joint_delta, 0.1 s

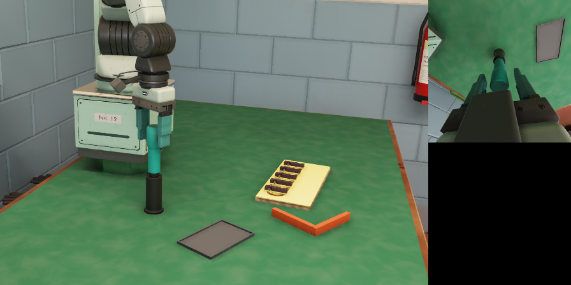R joints 79 25 27 139 -30 22 -85, 179 -284 185, 0 1 -100, 86 -50 0, 62. Camera 577 -1385 552, -21 93 -31, 97 24 4

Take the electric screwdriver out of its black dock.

R458526454504461465538500
